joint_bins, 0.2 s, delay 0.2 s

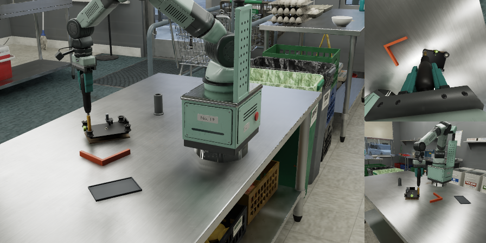R joints -47 45 -40 95 35 53 107, 487 149 226, 0 0 -100, 92 -40 0, 34. Camera -629 1469 713, 44 -83 -35, -88 -47 -2

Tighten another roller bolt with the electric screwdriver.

129 129 129 128 129 128 128 65
